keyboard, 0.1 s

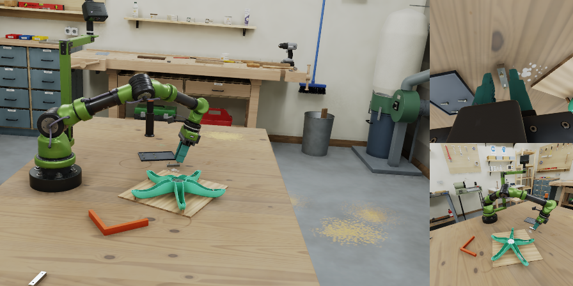R -100 590 1650, -31 95 -9, 28 0 -96, 24. Camera 626, 2 30 95, 100 -7 0

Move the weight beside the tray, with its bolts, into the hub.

> f4
